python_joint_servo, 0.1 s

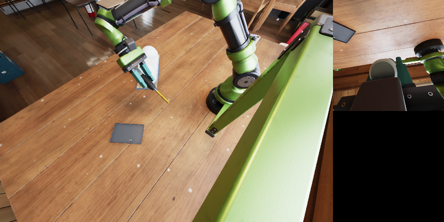R joints -25 37 10 78 -30 125 -13, 292 252 179, -64 -2 -77, 2 -100 0, 34. Camera 21 451 527, 30 -36 -88, -77 -64 0
arm.servo_j([-0.428, 0.644, 0.171, 1.355, -0.515, 2.177, -0.226])
arm.gripper.move(0.034)

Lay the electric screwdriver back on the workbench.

arm.servo_j([-0.440, 0.776, 0.204, 1.327, -0.461, 2.251, -0.231])
arm.gripper.move(0.025)
